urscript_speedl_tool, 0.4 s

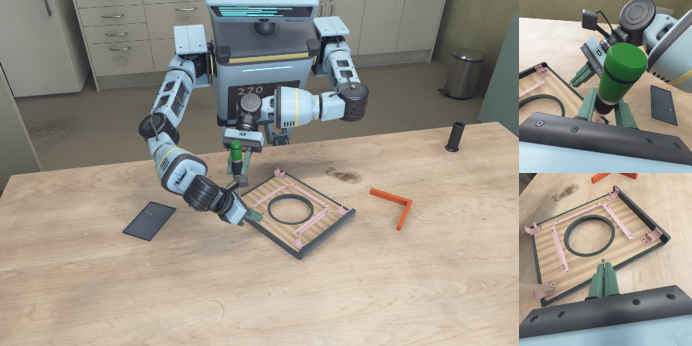R -16 809 866, 68 68 29, 44 -6 -90, 2. L -74 716 960, -20 55 -81, -97 0 25, 31. Base. Camera 876, -1 60 80, 100 1 0

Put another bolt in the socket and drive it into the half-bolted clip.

speedl(in_tool([-0.022, 0.003, 0.063, 0.00, 0.03, 0.13]), a=5) # right
rq_move(255) # right
speedl(in_tool([0.000, 0.000, 0.000, 0.00, 0.00, 0.00]), a=5) # left
rq_move(255) # left
set_base([0.000, 0.000, 0.000])
